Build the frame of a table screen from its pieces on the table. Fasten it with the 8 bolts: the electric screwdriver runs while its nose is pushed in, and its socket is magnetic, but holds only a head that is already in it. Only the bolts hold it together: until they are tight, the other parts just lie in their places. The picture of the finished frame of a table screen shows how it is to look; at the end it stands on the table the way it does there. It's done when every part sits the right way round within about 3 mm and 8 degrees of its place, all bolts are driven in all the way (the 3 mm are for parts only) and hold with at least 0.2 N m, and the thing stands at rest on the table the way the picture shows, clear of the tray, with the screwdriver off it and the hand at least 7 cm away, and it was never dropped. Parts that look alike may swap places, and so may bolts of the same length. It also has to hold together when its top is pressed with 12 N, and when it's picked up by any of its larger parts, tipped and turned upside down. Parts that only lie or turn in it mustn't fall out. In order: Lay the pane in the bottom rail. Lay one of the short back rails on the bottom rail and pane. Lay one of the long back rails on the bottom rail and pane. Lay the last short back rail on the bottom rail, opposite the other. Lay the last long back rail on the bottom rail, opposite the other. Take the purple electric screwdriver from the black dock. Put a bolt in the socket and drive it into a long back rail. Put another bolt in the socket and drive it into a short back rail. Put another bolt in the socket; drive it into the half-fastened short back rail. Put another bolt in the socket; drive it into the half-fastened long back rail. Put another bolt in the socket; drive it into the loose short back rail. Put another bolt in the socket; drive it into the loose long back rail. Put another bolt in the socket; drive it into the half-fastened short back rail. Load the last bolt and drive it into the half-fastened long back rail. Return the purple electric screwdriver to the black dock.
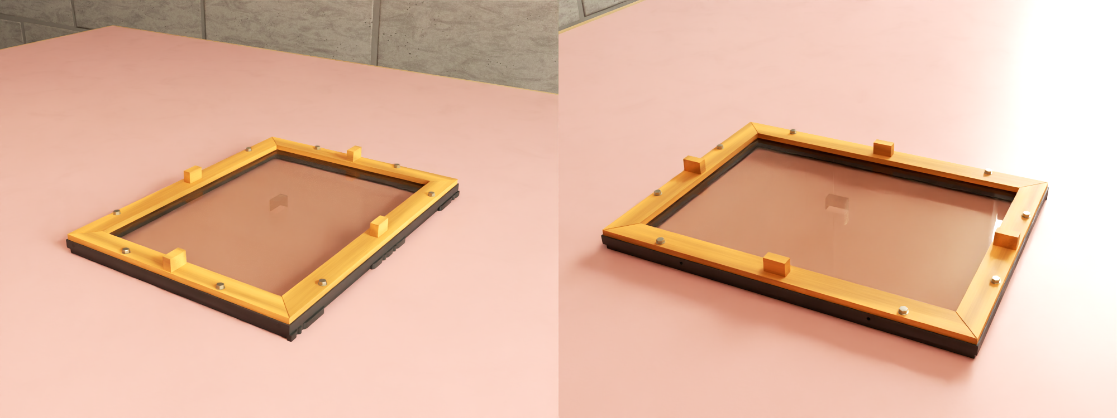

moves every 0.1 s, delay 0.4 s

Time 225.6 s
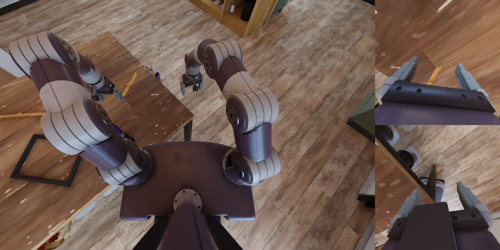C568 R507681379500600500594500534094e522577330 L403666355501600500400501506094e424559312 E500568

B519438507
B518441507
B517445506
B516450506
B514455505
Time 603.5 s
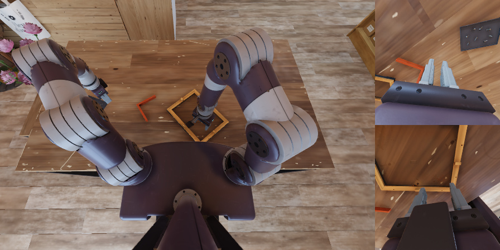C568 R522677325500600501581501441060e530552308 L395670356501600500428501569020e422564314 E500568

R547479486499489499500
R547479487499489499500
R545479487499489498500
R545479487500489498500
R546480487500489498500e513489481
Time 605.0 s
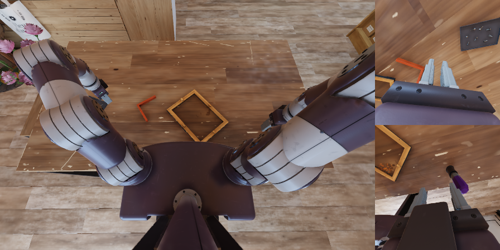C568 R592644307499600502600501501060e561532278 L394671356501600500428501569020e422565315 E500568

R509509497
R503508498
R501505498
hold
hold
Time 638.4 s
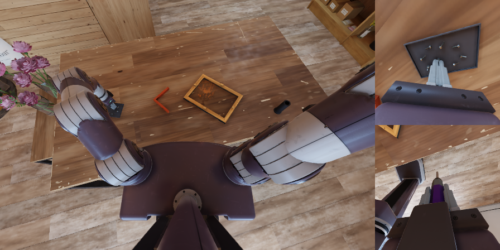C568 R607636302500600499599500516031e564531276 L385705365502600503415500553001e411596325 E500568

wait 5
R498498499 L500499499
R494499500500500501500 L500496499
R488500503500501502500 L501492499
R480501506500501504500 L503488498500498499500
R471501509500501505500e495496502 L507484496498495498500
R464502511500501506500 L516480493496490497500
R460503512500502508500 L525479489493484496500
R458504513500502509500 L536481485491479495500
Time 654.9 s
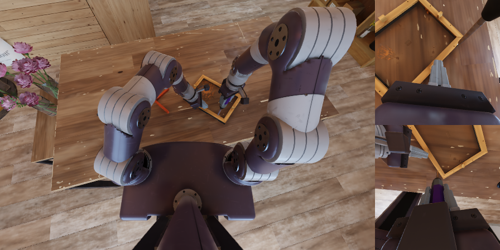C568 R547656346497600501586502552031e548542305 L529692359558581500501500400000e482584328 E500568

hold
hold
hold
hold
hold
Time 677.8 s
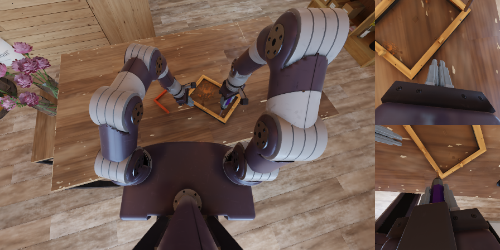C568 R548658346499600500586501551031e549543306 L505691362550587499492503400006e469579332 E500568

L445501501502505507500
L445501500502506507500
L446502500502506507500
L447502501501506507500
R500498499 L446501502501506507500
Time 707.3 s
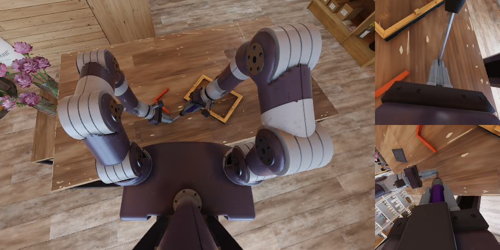C568 R502656335445583500583555501031e541547303 L478690335567574501501500400001e441579325 E500568

L501499499
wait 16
R499499499504495501500
R499499499508489501500
R500499499510485501500
R500499499511484501500
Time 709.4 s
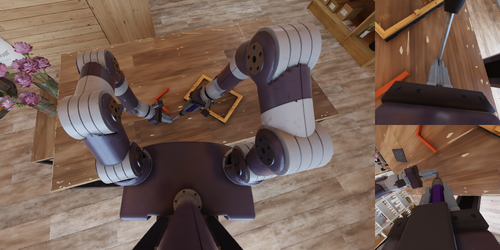C568 R502655336445583500583555501031e541547303 L478690335568574501501500400001e441579325 E500568

R500499499511483501500
R500499499511483501500
R500499498511484501500
R500499498511484501500
R500499499511484501500
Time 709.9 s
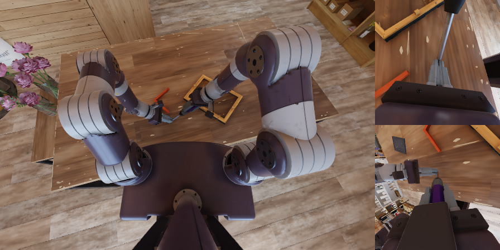C568 R501655336445583500580553528031e541547302 L478690335568574501501500400001e441579325 E500568

R500500499511484501500
R500500499511483500500
R500499499511484500500
R500499499511484501500
R500499499511484501500
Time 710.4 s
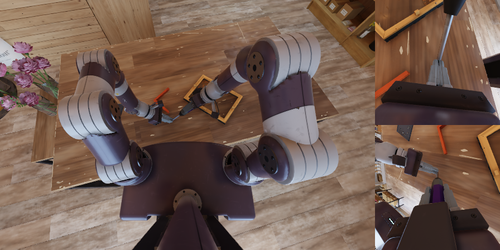C568 R501656336444583500566545560031e542549301 L478690335568574501501500400001e441579325 E500568

R500499499511484500500
R500500499511484500500
R500500499508489500500
R500499499503495500500
hold
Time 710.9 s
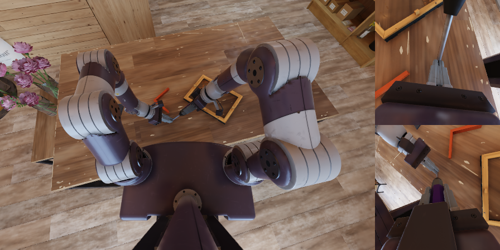C568 R501656336444583499543530585031e542550299 L478690335568574501501500400001e441579325 E500568

hold
Re501505495
hold
R500499498
hold
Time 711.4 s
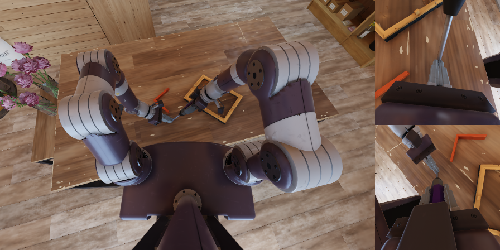C568 R501656336444583499531522592031e542551298 L479690335568574501501500400000e441579325 E500568

hold
hold
hold
hold
hold
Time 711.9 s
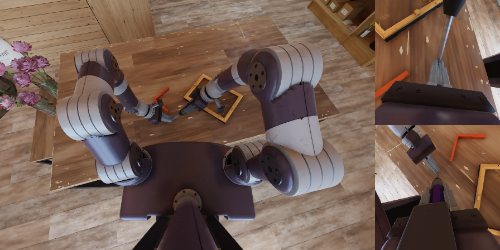C568 R501654336444583499531522592031e543550297 L478688335568574501501500400000e441577325 E500568

hold
hold
hold
hold
hold
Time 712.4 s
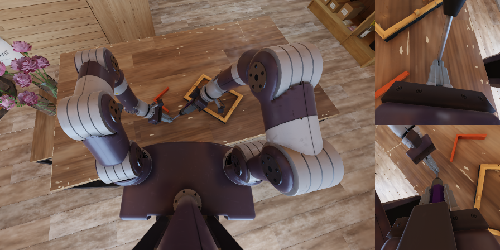C568 R501654336444583499531522592031e543550297 L479688335568574501501500400001e441577325 E500568

hold
L501499499500500499514
L501499499500500499508
L500500499500500500500
Re499497504
R501497499
R502497499
R503496499e501496502
R504492499
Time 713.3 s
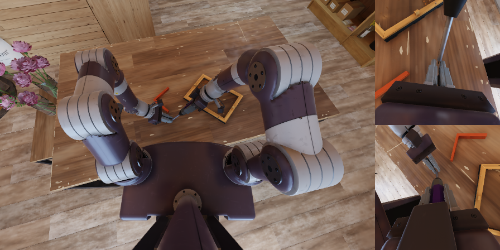C568 R501655336444583499531522592031e542551297 L479688335568573501501500400009e441577325 E500568

R507491499500501500500
R512490501500502499500e504490500 L501499499
R516489503499503498500 L502499500
R522492505498505496500 L507500502
R527497505498506494500 L513500505500500501500
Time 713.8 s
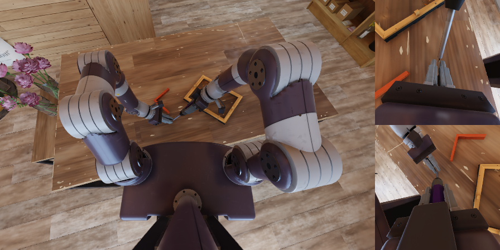C568 R502655336444583499531522592031e543550298 L479691335568573501501500400009e441580326 E500568

R529499507498508492500 L522498510500500502500
R530501508498509492500 L531499515500500502500
R531501509498509492500 L538499518500500503500
R532500509497509492500 L542499519501500503500
R531499508497509491500 L544499520501500503500
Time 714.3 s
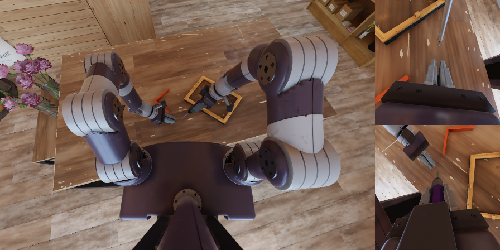C568 R513654338450587501541522589031e546547297 L483693337567574500501500400009e444582327 E500568

R531499507498510491500 L544499520501500502491
R531500507498510491500 L543499521501500502500
R531501508497509492500 L541498522500499503500
R531501508497509492500 L540499522500499503500
R531500508498510491500 L539500519501500502500
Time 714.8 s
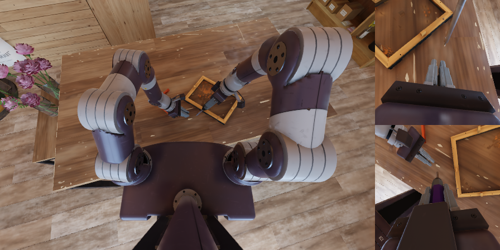C568 R529654343465594504558518579031e549545299 L504693347563578500500500400009e462581329 E500568

R531499507498510491500 L533503515501500502500
R531499506497509491500 L525506511
R530499506497509491500 L515509507
R529500507498509491500 L506510504
R526501507498508492500 L501509501
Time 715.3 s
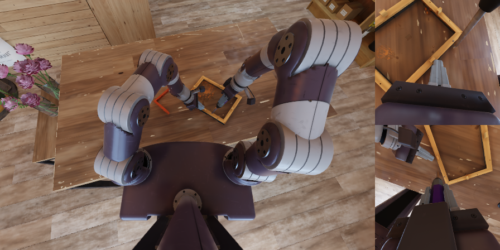C568 R546655347480598504573512567031e552544302 L525694358559581500500499400000e478584330 E500568

R522503505498507493500 L499508499
R516506504499505495500 L499505499
R509508502500503497500 L499503499
R504507501
R501505499
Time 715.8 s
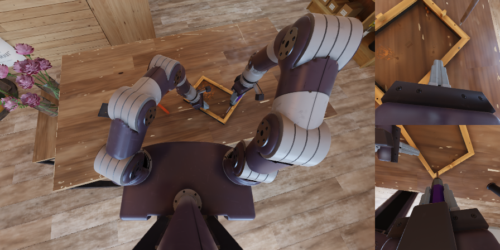C568 R562656351495600501584504554031e556545306 L531699361558581500500500400000e484590331 E500568

R499502499
hold
R499498499
hold
hold
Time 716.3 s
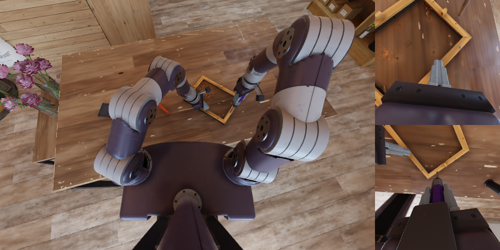C568 R566661352499600501586501551031e557548310 L531700361558581500501500400000e484592332 E500568

hold
hold
hold
hold
hold
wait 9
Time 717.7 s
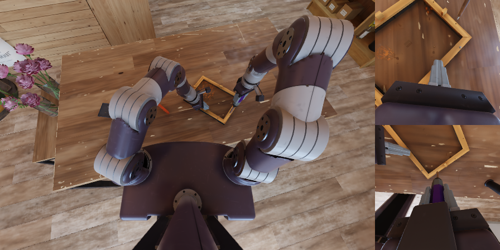C568 R566661352499600501586501551031e557548310 L531700361558581500501500400000e484592332 E500568

hold
hold
hold
hold
hold
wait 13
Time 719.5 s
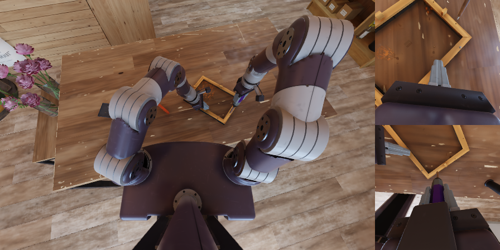C568 R566661352499600501586501551031e557548310 L531700361558581500501500400000e484592332 E500568

hold
hold
hold
hold
hold
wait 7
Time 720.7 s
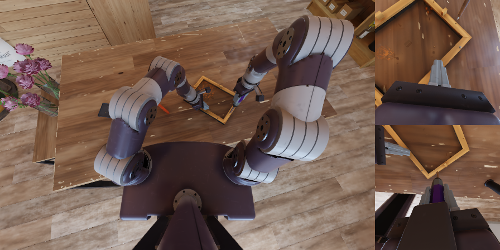C568 R566661352499600501586501551031e557548310 L531700361558581500501500400000e484592332 E500568

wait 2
R499500498
R499503498
R500505497
R500506497
R500506497
R499505498
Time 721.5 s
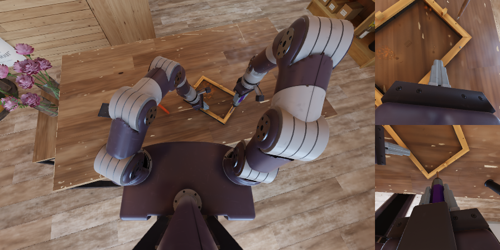C568 R566661352499600501586501551031e557549310 L531700361558581500501500400000e484592332 E500568

R499502498
R499501499
hold
hold
hold
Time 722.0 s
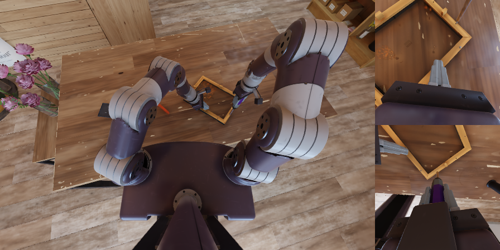C568 R566665351499600501586501551031e558551312 L531700361558581500501500400000e483592332 E500568

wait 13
R499500499
R499502499
R499502499
R499502499
R499503499
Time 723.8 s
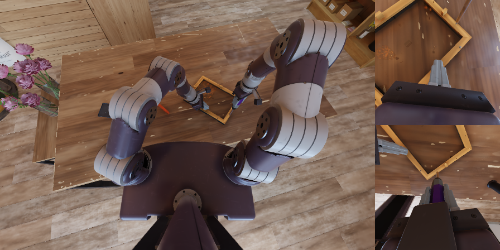C568 R566666351499600501586501551031e558551312 L531700361558581500501500400000e484592332 E500568

hold
L499501500
hold
hold
R499502499
